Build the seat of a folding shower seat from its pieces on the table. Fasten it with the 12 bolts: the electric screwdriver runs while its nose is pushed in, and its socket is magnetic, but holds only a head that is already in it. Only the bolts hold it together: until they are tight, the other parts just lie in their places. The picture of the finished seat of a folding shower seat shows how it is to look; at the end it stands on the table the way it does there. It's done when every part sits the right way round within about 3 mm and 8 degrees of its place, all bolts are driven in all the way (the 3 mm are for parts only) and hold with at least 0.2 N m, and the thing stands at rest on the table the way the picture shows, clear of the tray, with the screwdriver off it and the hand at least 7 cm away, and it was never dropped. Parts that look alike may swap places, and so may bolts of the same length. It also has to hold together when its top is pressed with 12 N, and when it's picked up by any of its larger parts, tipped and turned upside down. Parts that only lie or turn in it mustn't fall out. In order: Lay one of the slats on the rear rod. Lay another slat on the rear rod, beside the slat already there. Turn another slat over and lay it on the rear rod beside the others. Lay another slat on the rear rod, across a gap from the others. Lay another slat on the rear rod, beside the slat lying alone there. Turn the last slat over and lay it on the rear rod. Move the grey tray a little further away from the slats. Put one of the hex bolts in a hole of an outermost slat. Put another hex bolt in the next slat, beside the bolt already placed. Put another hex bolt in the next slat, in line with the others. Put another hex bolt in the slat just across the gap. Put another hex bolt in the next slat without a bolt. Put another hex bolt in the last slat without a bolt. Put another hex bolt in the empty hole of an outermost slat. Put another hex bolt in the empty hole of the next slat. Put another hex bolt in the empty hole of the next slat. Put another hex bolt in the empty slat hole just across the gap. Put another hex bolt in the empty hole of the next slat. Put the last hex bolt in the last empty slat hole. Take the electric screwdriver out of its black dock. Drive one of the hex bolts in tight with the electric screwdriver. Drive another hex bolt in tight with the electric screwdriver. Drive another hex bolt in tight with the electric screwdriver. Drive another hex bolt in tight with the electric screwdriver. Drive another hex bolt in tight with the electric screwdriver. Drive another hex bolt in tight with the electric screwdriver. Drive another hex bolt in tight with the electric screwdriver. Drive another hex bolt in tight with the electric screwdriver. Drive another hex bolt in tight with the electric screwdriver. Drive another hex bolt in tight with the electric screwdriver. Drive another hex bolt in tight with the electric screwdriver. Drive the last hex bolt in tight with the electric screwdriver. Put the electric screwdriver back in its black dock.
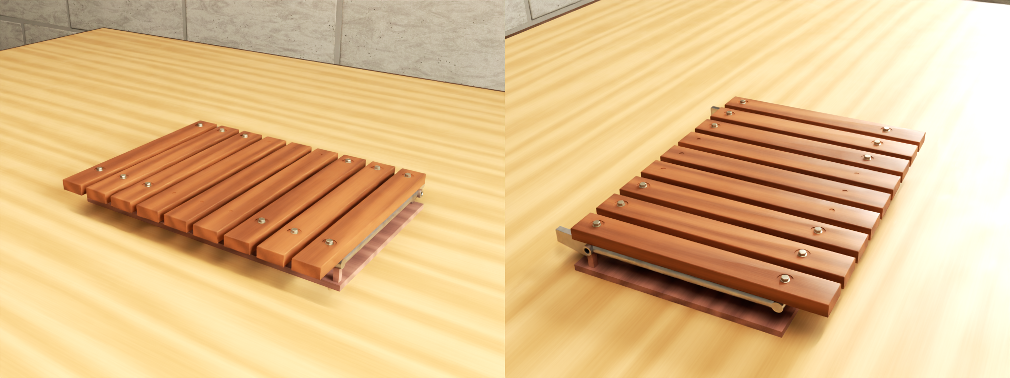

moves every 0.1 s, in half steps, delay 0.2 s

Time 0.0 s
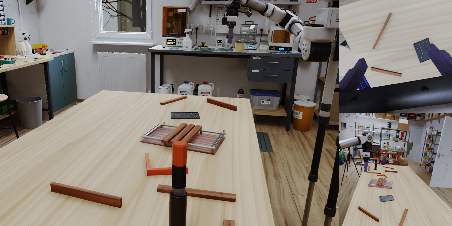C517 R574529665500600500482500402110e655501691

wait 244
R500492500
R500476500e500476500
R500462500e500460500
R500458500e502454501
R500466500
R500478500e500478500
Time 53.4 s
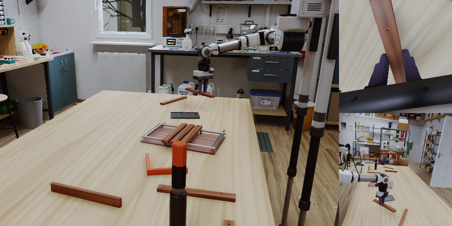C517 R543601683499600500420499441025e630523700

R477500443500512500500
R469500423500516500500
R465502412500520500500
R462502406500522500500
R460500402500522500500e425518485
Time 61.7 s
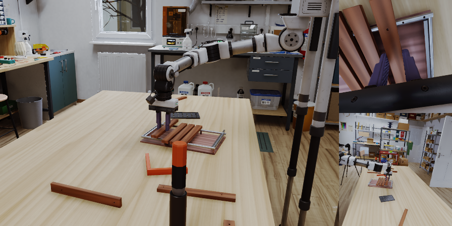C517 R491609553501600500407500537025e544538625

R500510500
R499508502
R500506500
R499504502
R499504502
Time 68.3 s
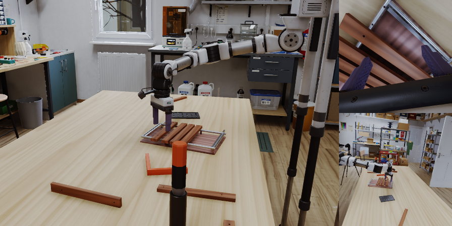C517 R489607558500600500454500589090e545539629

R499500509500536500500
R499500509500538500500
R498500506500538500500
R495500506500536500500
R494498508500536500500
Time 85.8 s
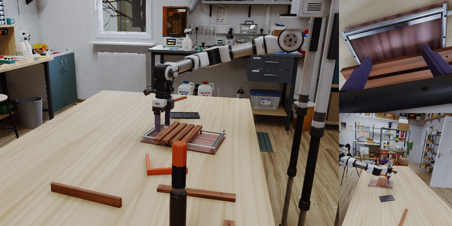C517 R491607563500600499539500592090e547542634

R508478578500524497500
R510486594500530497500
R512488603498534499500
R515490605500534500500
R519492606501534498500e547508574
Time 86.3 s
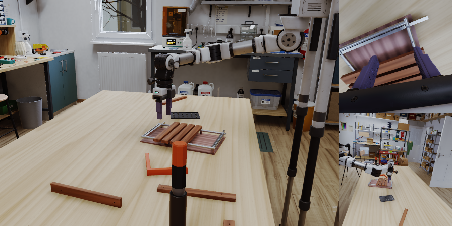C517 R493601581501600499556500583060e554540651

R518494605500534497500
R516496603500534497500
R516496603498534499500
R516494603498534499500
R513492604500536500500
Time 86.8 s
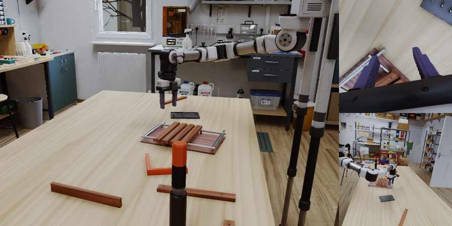C517 R498599612501600498582501558060e568542670

R514494602501536498500
R512494603500534497500
R510494604498534499500e548504535
R513494604500534500500
R514494602500534500500
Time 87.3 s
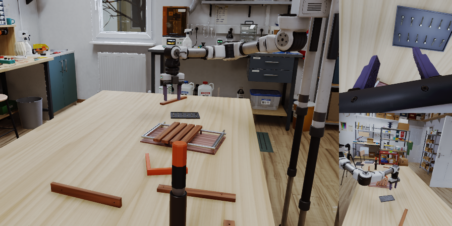C517 R501597640501600496596500528060e582542682

R516492603500534500500
R515494605498534499500
R514494607498534499500
R515494608500534500500
R518494607500534500500
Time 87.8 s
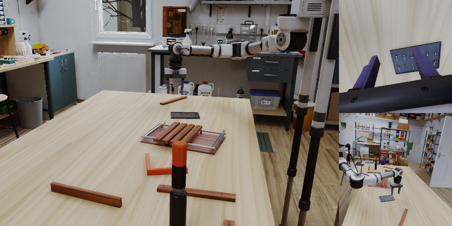C517 R505595669500600495600500496060e594541690

R519496606500534500500e531500512
R518494605500534500500
R514492602500534500500
R513492604500534500500
R512494605500534500500
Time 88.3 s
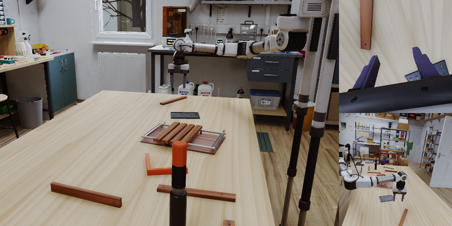C517 R510594694499600494595500468060e601540693

R513496601502534501500
R516494591502530501500
R512492571500524500500
R507496548500516500500
R502500524502508501500
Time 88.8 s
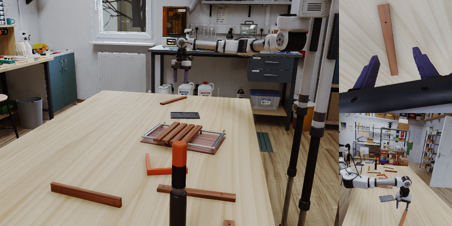C517 R514592722497600495580499440060e601536694

hold
hold
R500500500500500500500
hold
hold
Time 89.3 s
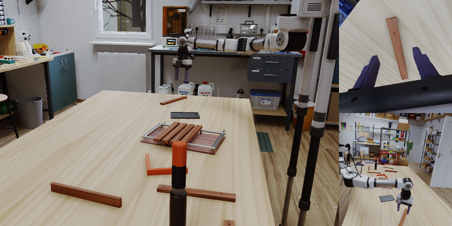C517 R514592725496600495577500437060e600535694

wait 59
R500502500500500500484
R498510496
R494524491501500498500
R486546482502502497500
R478564476505502496500
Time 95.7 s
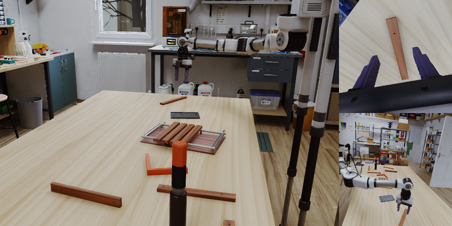C517 R514594724496600495577500437058e600537693

R476572472505502496500
R478572472504500498500
R484562478504500498500
R491552486
R498540496
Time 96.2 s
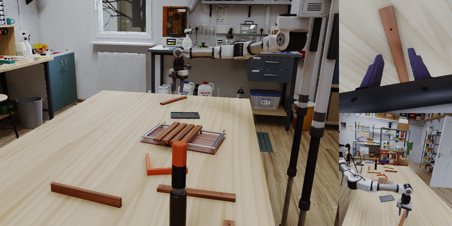C517 R508612718500600499577500436044e594544689

R502530501
R500518503
R499510502
hold
R500502500
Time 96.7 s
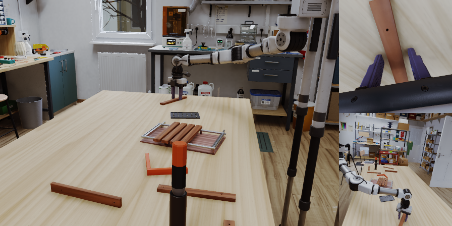C517 R508619717500600499577500436044e592547687

R500500500500500500460
R500500500500500500460
R500500500500500500460
R500500500500500500465
hold
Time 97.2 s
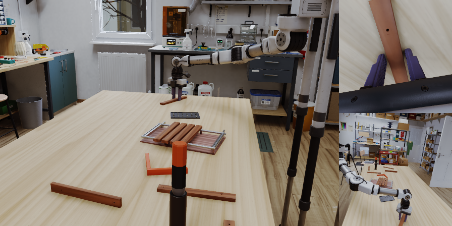C517 R508620718499600499577500436025e592547687

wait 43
R500494500
R498484499
R498470496
R498458493500496500500
R496458485500490500500
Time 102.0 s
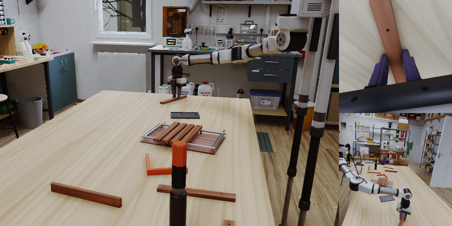C517 R508616717500600500577500436025e593546688

R494466471498482499500
R494478454498472499500
R494488441500466500500
R494496436500462500500e509510501
R496496438500462500500
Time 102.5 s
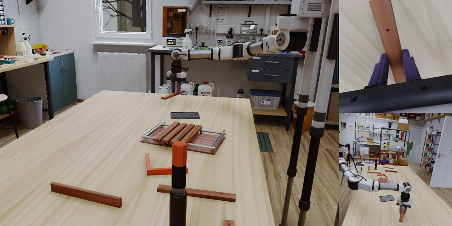C517 R506608706500600500590500456025e595543689

R495498439500462500500
R491498441498462499500
R488498442498462499500
R488498442500462500500
R489498440499462502500
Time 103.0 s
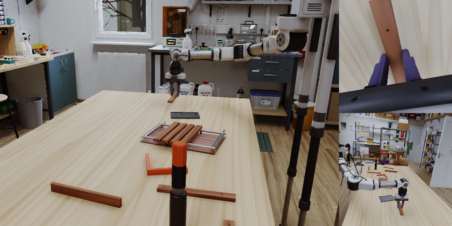C517 R504608690500600500600500490025e594544689

R487498436499462502500
R489500437500462500500
R491500441500462500500
R491498441498462499500
R490496439498462499500
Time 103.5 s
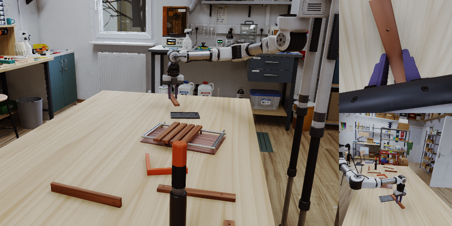C517 R501608675500600500597500523025e591544687

R489494437500462500500
R489494437500462500500
R488494439500462500500
R489496440500462500500
R492496440500464500500
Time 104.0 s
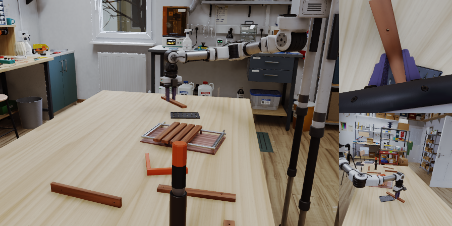C517 R498606656500600500581500559025e585542684

R493496438500464500500
R494496436500462500500e477504481
R494496434498462499500
R493496435498462499500
R490498436500462500500
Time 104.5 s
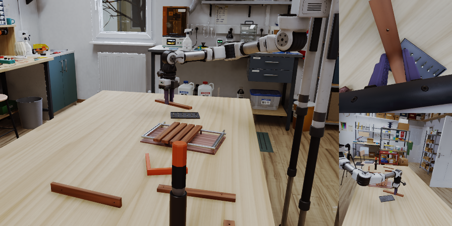C517 R496605641501600500559500581025e578542679

R489498437499462502500
R489498437499462502500
R490498439500462500500
R492496437500462500500
R492494437500462500500
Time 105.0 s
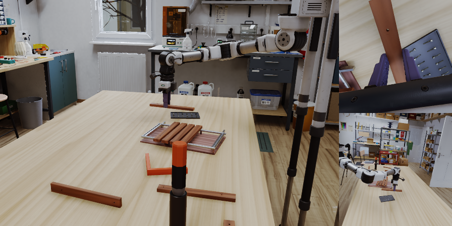C517 R493605624500600500526500597025e569540673

R492494437500462500500
R490496439500462500500
R489498440500462500500
R488498442500462500500
R488498442500462500500
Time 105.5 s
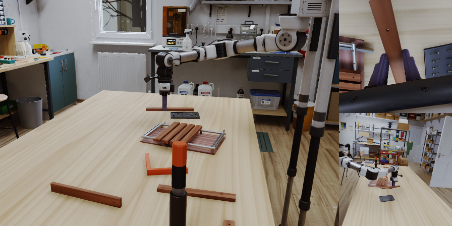C517 R491604607501600500490500600025e561538664

R488498439500464500500
R488500439499464502500
R490498439499462502500
R493496438500462500500
R493494435500462500500
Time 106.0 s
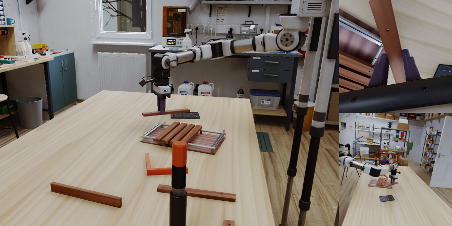C517 R488603591500600500456500590025e553537653

R493494435500462500500e478500452
R494494436500462500500
R494496436500462500500
R492494437499462502500
R489494437499462502500
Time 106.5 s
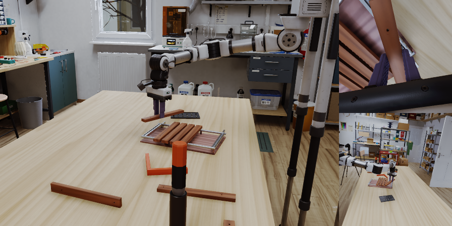C517 R486602571500600500425500566025e547536639

R488496442500464500500
R490500446500466500500
R495508456500474500500
R497516470500482500500
R499524484500490500500
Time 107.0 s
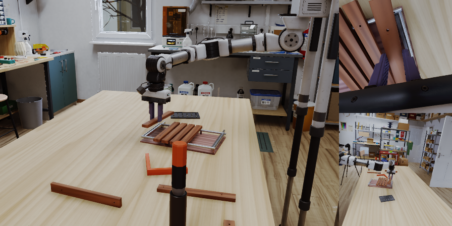C517 R483602558500600500409500541025e543534625

R499526494
R500522500
R500514500
R500508500
R500504500500498500500
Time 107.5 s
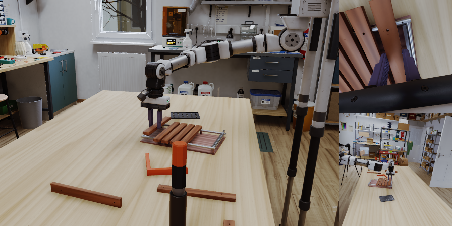C517 R483608556500600500408500538025e543537623

R500500500
hold
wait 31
R500502500
R502506501
R502508501
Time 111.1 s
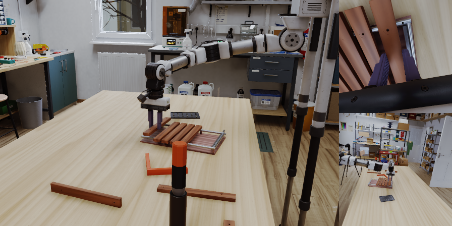C517 R483608556500600500407500537025e544537623

R500510500
R498512499
R498512499
R499508502
R499506502
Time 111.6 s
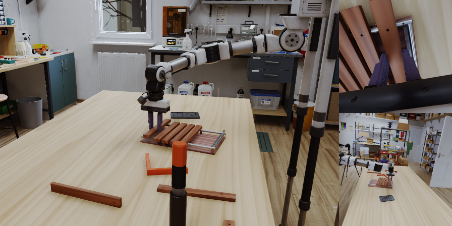C517 R483611556500600500407500537025e544539622

R499506502
hold
R500504500
hold
R498502499
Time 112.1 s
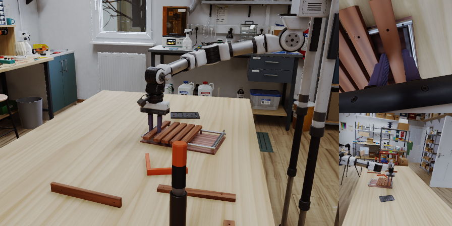C517 R483612556500600500407500537025e544539622

hold
hold
R500502500
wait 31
R500502500500500500515
R500502500500500500509
hold
hold
hold
hold
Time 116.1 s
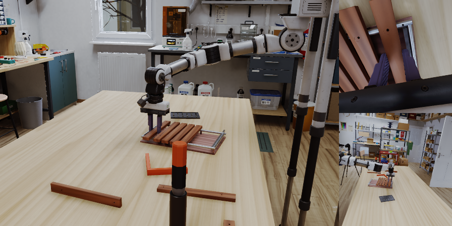C517 R483613556500600500407500537033e544539621

R500498500
R500492500
R501486498
R502480501500502500500
R500478503500508500500
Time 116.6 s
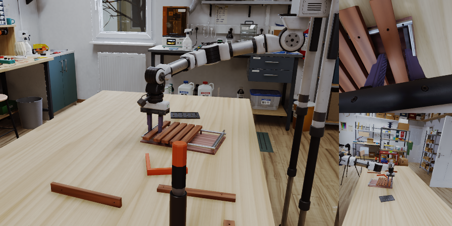C517 R483611556500600500407500537034e544539622

R499484504500518500500
R499492504500528500540
R498498506500534500540
R495498506500536500540
R495500506500536500540
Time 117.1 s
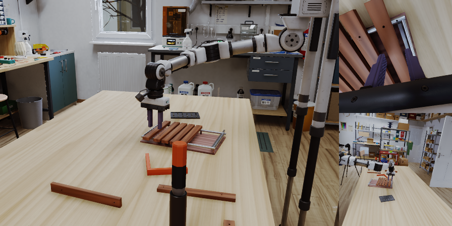C517 R483608557500600501416500555034e544537623

R497500508500538500540
R499500509500538500539
R499500509500536500500
R496500509500536500500
R496500509500538500500e502510504
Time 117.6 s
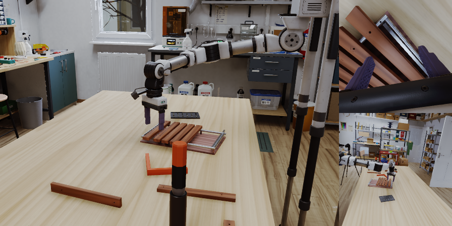C517 R482608560500600500440500580090e544537624

R497500508500538500500
R499500509500536500500
R497496508500536500500
R497498508500536500500
R497500508500538500500
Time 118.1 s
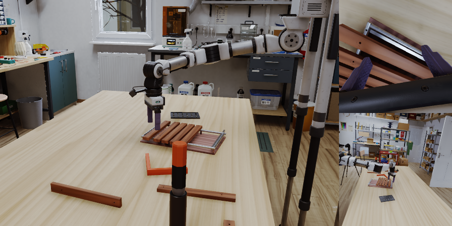C517 R481607562501600500471500596090e544539626

R497500508500538500500
R497500508500536500500
R497500508500536500500
R497500508500538500500
R497500508500538500500
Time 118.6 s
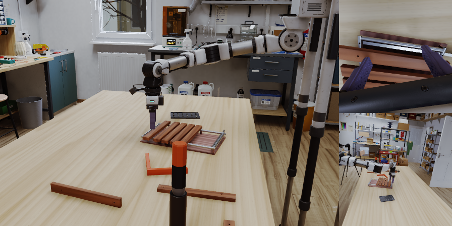C517 R480607564501600500510500600090e545539627

R499500509500536500500
R499502509502530501500
R498508506502522501500
R500514503500514500500
R500518503
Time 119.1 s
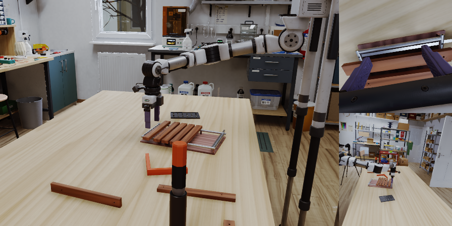C517 R480608566500600500537500593090e545540628

R500518503
R500514500
R498508499
hold
hold
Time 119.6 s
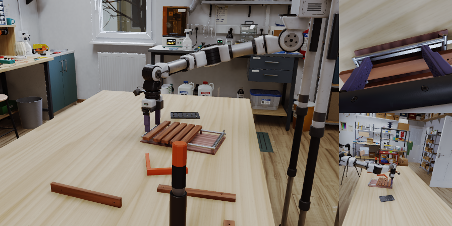C517 R480612566501600500538500593090e545542627

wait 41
R503500500
R504498498
R507498498
R508500496
R508502496
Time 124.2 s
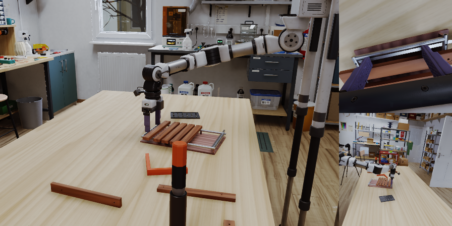C517 R481611566501600500538500593090e545542628

R509502494
R508500496
R507500498
R504500498
R504500498
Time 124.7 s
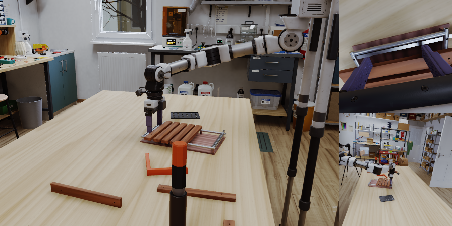C517 R483612565501600500538500593090e546542629

hold
R503502500
hold
hold
hold
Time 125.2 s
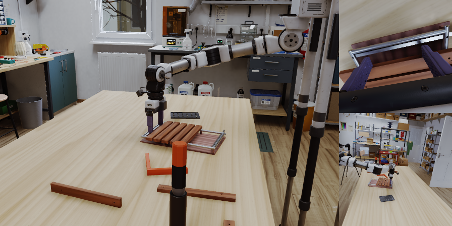C517 R483612565501600500538500593090e546543629

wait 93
R499496502
R497490500
R497478500
R498464503
R498442503
R499422502
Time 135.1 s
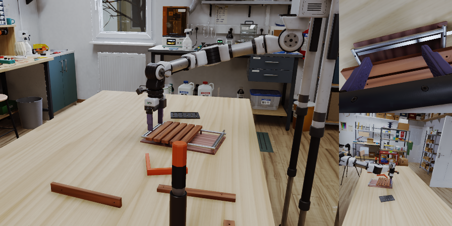C517 R483607565500600500538500593090e545540630

R498408499
R497404498
R497404498e494460498
R501410498
R503432502
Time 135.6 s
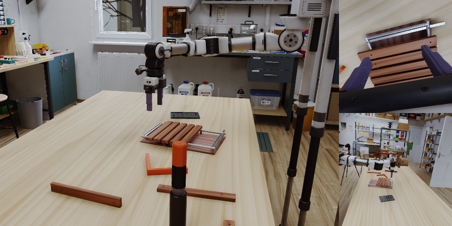C517 R482583565500600500538500593090e544529631

R501454506
R500478503
hold
hold
hold
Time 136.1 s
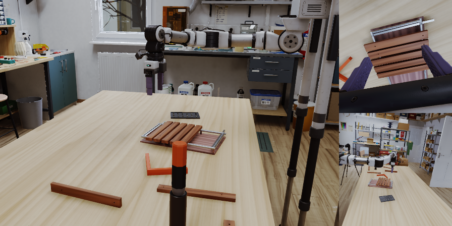C517 R482572566501600500538500593090e544524631

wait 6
B500502500
B500504500
B499506500
B499507500
B499508500
